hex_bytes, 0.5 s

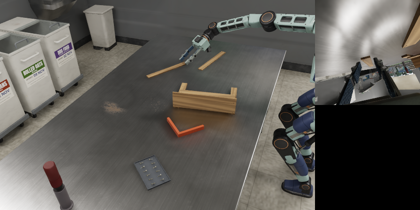R 129 832 1608, -72 53 -45, 53 0 -85, 47. Base. Camera 859, -4 59 80, 100 6 0

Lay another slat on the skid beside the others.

8637F683C800800800A89800800800
